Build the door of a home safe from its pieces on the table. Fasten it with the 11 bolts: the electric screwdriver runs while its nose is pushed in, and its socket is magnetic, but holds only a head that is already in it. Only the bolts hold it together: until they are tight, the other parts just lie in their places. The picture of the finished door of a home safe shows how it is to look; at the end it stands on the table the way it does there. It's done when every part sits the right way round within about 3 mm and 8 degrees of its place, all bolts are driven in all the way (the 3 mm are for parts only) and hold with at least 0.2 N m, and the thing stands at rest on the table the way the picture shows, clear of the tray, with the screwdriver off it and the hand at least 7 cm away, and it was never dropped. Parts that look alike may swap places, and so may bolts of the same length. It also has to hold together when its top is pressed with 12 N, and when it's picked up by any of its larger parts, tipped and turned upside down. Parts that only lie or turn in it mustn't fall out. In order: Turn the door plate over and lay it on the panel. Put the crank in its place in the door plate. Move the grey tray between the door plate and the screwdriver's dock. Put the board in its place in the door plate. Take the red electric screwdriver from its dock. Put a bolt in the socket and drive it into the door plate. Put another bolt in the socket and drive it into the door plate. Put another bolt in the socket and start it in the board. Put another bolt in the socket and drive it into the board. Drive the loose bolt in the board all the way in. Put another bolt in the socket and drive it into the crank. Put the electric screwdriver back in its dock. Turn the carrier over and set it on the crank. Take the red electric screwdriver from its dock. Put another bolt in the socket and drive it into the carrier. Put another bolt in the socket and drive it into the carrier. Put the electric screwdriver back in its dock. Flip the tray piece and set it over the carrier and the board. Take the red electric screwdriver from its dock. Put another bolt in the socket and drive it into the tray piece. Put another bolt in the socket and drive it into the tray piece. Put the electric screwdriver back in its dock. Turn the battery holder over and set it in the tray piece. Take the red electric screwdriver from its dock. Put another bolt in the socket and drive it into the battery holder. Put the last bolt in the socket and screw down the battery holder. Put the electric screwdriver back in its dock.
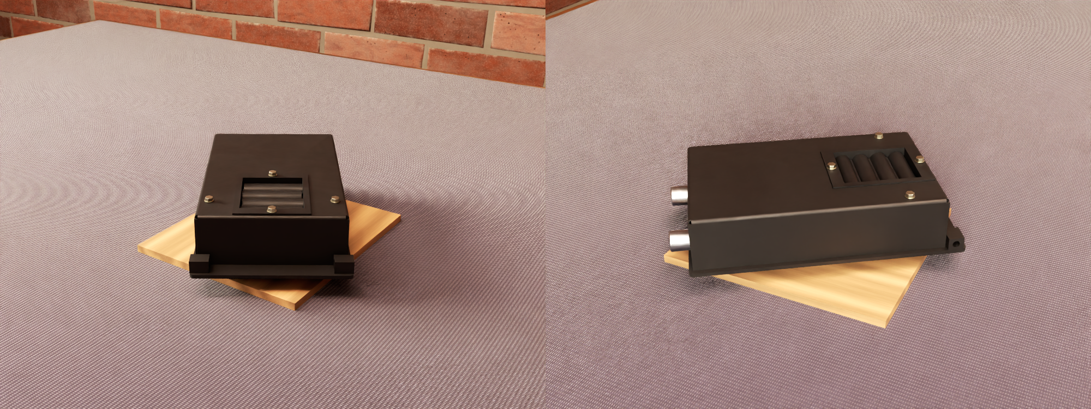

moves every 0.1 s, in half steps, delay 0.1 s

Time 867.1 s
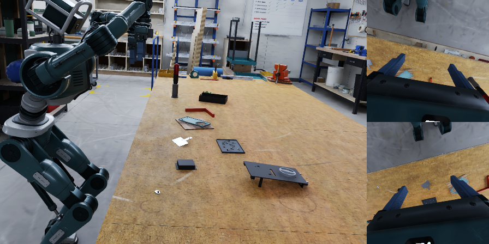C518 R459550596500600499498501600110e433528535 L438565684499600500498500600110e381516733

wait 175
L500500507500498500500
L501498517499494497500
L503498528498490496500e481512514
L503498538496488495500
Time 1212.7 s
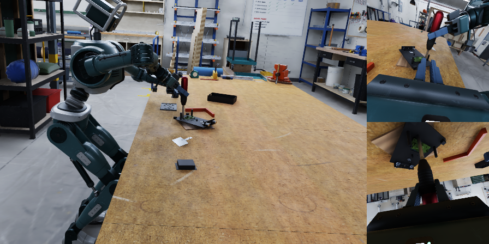C518 R511598658579560514482501598034e463543578 L501607694520509402403491479008e432596796

R501494498 L491520525526488565500
R500494500 L488522526530482575500
R500492500 L487522527531476576500
R500488500 L486524529531470576500
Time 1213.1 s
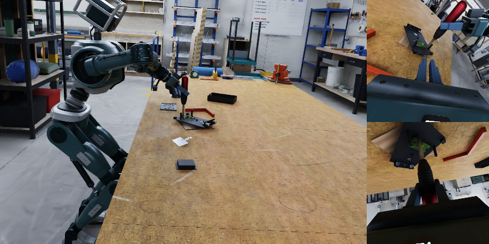C518 R511597658578561514482500598034e462543577 L499610699519533407416456467008e433584800

R499484502 L485522531532462574500
R499480502 L485522531533458570500
R499470502 L485522531533452565500
R499454504 L486522529535450559500
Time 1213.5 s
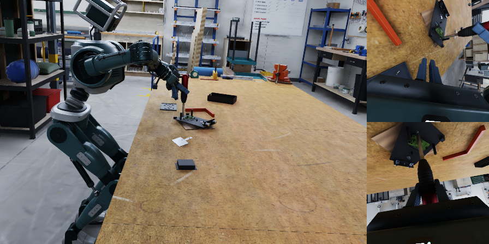C518 R511594658578561514482501598034e461541577 L495616706515566426468433433008e436568800

R501438510 L487520527534448554500
R500426522 L487518530534444549500e528462483
R499418538e496454531 L486518532537438546500
R498420549 L485518533540434541500e534464474
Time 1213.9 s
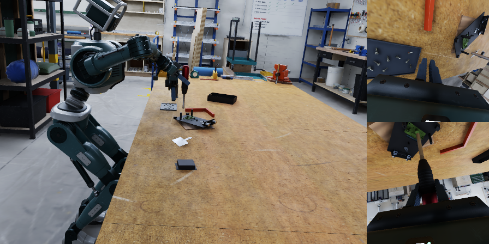C518 R511582660578561514481501598034e460534579 L493619711510585448517447417008e440563798

R497434551 L485520533541432537500
R498442542 L487514530539432528500
R497466529501500498500 L486520529538436523500
R499482516 L488522526531450515500e526482472
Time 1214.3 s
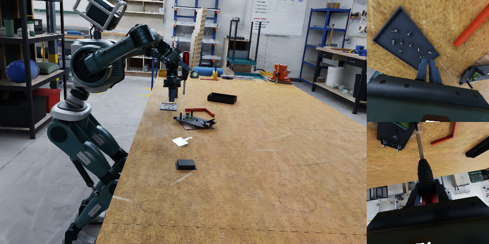C518 R511567671578561514482501598034e461526588 L490624719503598479568482428008e448556792

L492526519522464510500
L495522511514480504500
R500496500 L498518503504492501500
L499514502500498500500
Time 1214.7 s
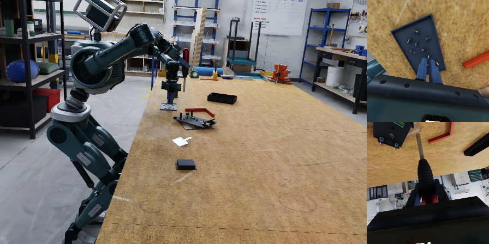C518 R511565673578560514482500598034e461526590 L488628723499600497586500449008e452554787

hold
hold
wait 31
L500502500
L501506498
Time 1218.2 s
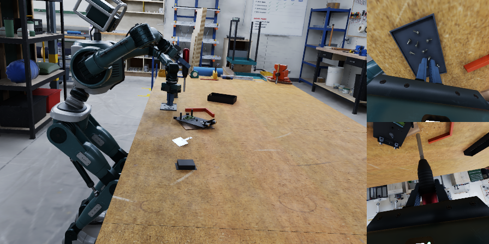C518 R511565673578560514482500598034e461526590 L488630723499600497586500449008e452555787

L499510497
L499510497
L500510500
L502508501
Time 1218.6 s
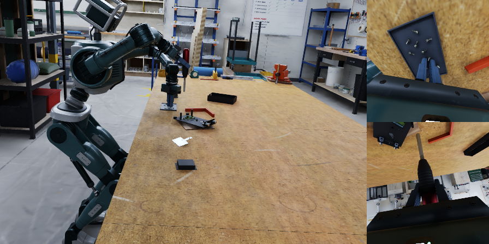C518 R511565673578560514482500598034e461526590 L488632723499600497586500450008e453556787

L500508500
L500508500
L500500500
hold
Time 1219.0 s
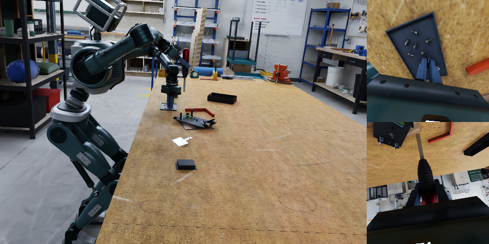C518 R511565673578560514482500598034e461526590 L488633723499600497586500450008e453556787

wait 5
L500500500500500500492
hold
hold
hold
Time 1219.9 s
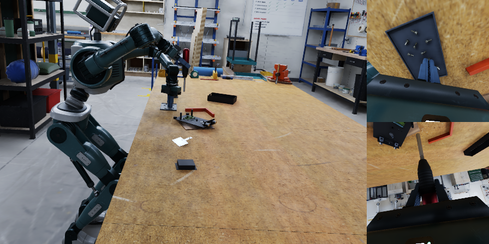C518 R511565673578560514482500598034e461526590 L488633723499600497586500450002e453556787

hold
hold
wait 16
L498494499
L498486499500502500500
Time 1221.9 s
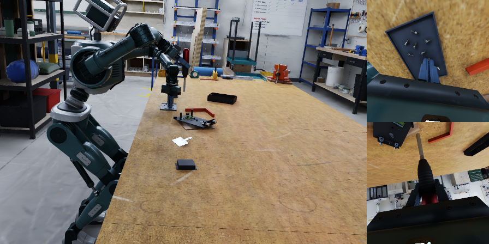C518 R511565673578560514482500598034e461526590 L488633723499600497586500449002e453556787

L503476495495512497500
L505470489489522495500
L509470482481536489500
L513474477474550485500
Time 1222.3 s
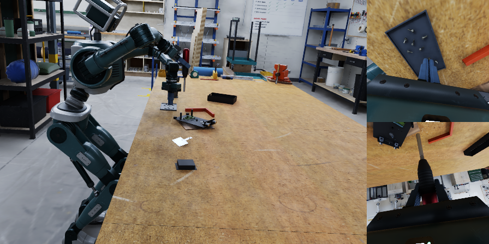C518 R511565673578560514482500598034e461526590 L489627720502599489577492436002e450555789

L513480473470558480500
L511484469467562473500
L512486467467566466500
L515484467467568459500
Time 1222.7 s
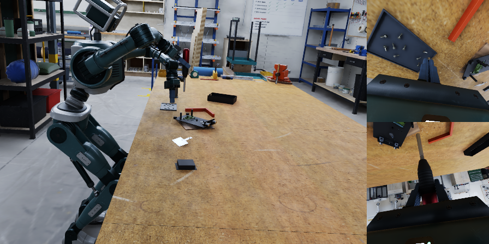C518 R511565673578560514482500598034e461526590 L492624715509594467543467416002e446559794

L517484468469564456500e472522520
Re500500500 L516484472472560452500
L514480471474556449500
L513480473475552447500
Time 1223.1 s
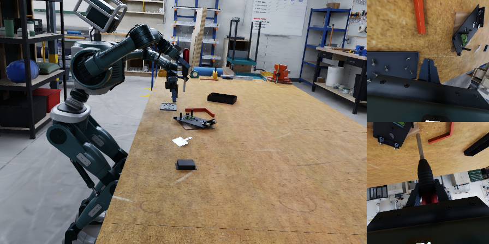C518 R511564673579560514482500598034e461526590 L495619707518577439480442421002e439564799

L513486473477548444500
L513482473478544440500
R498498506 L512480472479542433500
R496500514 L512478472479538431500
